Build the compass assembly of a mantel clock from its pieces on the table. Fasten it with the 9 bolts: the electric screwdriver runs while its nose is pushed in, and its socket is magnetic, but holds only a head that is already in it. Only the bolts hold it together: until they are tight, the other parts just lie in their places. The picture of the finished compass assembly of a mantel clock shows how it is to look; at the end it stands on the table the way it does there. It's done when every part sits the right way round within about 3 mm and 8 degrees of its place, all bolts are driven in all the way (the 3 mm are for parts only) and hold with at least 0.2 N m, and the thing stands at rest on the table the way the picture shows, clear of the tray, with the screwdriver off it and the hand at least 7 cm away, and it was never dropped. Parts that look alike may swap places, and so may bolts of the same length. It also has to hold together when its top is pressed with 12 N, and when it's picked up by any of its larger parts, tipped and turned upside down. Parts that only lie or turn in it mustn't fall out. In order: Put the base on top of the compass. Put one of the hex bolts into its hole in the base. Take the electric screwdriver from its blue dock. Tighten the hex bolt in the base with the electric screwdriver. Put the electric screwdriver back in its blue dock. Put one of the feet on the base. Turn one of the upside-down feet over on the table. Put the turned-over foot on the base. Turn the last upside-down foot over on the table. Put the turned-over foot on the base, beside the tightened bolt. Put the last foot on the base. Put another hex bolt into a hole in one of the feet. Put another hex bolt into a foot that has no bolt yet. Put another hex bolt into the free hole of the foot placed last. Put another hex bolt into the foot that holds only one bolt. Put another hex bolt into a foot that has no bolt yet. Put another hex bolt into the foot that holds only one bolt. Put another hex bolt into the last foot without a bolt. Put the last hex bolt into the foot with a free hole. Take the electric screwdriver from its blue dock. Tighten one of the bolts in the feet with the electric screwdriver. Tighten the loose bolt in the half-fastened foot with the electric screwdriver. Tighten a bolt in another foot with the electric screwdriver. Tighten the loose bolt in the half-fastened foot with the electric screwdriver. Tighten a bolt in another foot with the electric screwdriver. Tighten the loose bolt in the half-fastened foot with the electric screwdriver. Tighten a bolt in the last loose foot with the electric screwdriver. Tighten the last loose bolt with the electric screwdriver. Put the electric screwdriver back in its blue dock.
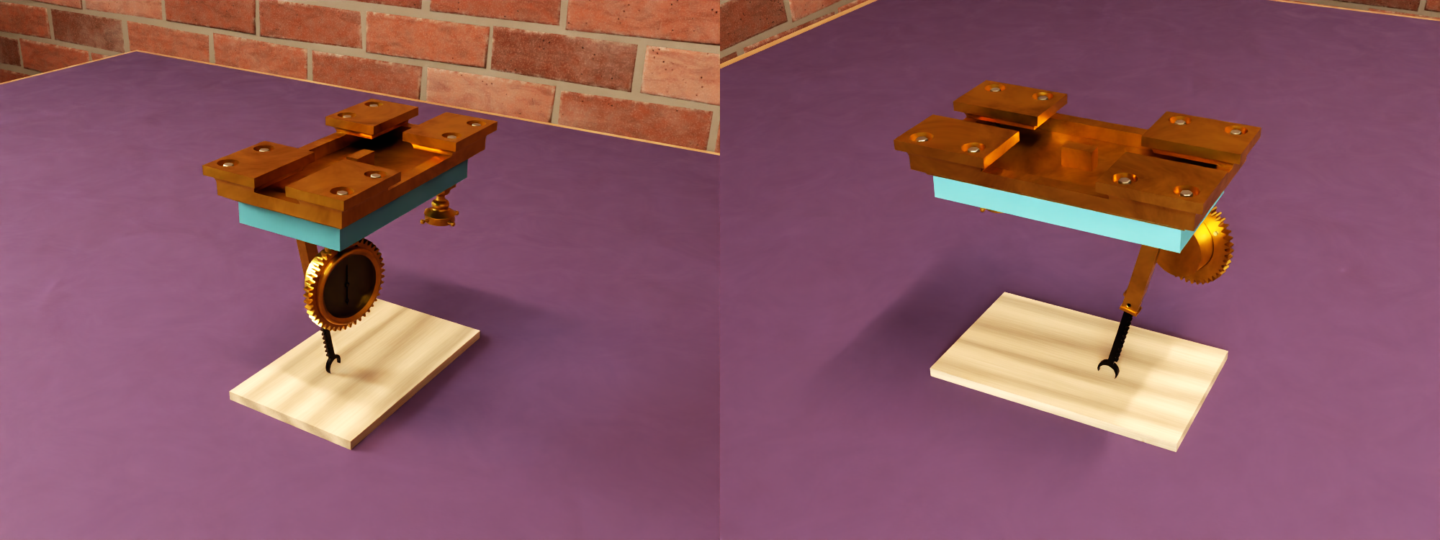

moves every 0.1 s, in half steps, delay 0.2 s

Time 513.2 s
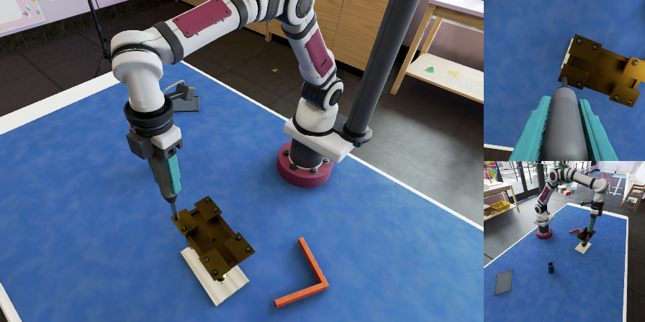C547 R465612339500600498579499439033

hold
R500508500
hold
hold
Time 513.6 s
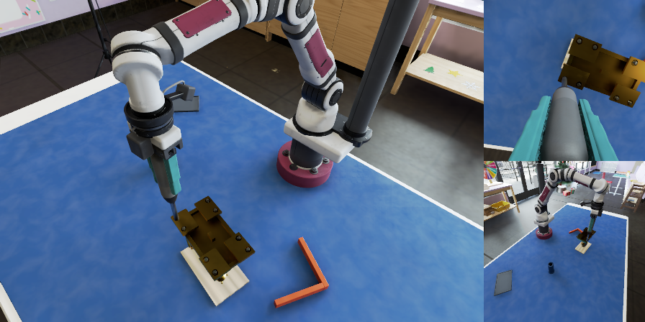C547 R465612339500600498579499439033

hold
hold
hold
hold
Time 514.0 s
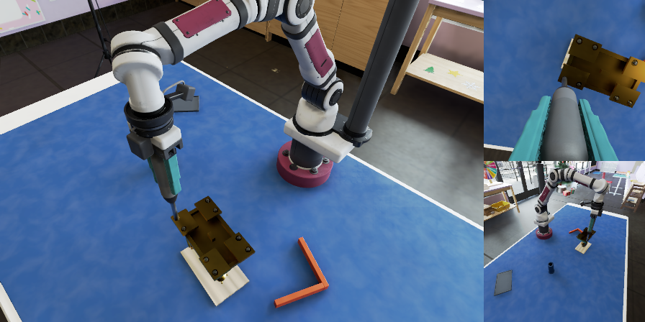C547 R465612339500600498579499439033

hold
R500510500
R500508500
hold
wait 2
